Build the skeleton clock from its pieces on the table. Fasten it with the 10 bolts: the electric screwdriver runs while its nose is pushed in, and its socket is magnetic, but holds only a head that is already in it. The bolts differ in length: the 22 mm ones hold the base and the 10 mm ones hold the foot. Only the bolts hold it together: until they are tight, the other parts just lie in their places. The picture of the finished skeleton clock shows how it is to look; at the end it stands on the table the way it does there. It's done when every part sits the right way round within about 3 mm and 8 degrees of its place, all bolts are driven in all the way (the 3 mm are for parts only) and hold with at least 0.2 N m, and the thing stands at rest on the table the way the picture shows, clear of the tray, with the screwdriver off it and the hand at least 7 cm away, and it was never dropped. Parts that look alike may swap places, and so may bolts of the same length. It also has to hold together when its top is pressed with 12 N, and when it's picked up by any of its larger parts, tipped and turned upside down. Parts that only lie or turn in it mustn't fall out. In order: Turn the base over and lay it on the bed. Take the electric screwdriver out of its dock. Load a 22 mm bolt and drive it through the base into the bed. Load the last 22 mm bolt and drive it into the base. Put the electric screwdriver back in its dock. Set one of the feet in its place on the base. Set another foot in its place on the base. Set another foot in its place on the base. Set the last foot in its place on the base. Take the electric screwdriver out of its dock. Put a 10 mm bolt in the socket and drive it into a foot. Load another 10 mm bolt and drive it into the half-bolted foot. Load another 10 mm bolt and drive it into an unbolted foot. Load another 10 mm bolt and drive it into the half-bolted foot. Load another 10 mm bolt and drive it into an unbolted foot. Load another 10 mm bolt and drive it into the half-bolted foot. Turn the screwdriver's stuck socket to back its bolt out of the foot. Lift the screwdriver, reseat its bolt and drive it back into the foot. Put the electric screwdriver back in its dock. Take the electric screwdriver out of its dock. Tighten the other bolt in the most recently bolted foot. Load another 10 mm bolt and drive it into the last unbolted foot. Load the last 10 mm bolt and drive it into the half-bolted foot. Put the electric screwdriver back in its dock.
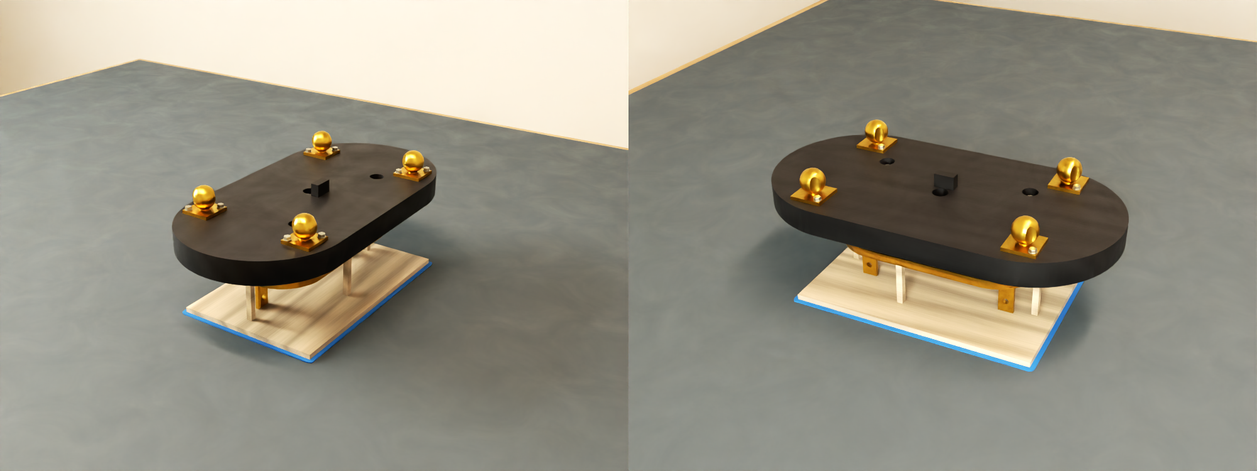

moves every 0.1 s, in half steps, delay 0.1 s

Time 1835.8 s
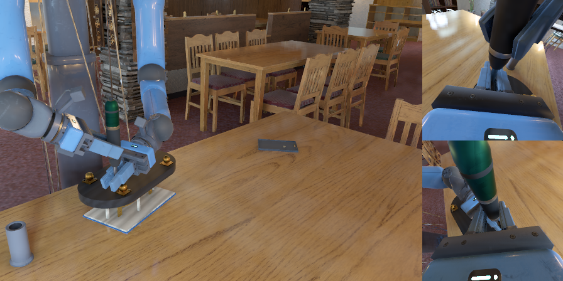C523 R450587452575552541545505411029e375569500 L445606445458529414410495542014e454572572

hold
hold
R500500500497500496500
R500498500
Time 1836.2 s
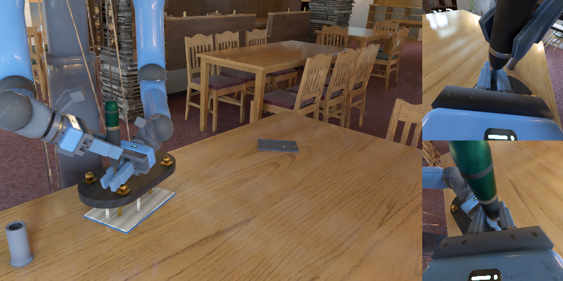C523 R450587452575552541545505411029e374569500 L445606445458529414409495542014e454572572

hold
hold
hold
hold
